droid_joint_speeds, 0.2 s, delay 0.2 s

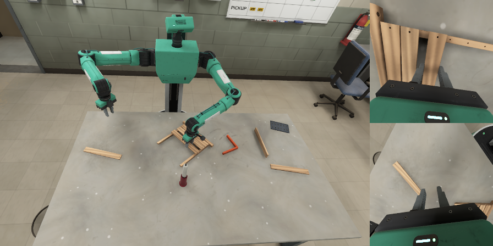R joints 115 67 -108 99 -80 93 -21, 560 -443 252, -1 0 -100, -78 63 1, 29. L joints 80 21 -93 78 83 -81 -83, 659 75 39, 0 0 -100, 63 -77 0, 37. Torso joints 571. Base. Camera 1467 -101 1127, -68 11 -73, 8 99 8

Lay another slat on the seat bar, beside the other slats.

[0.00, 0.00, 0.00, 0.00, 0.00, 0.00, 0.00, 0.73, -0.03, -0.02, -0.01, -0.03, -0.02, 0.03, -0.01, 0.75, 0.000, 0.000, 0.000, 0.00]
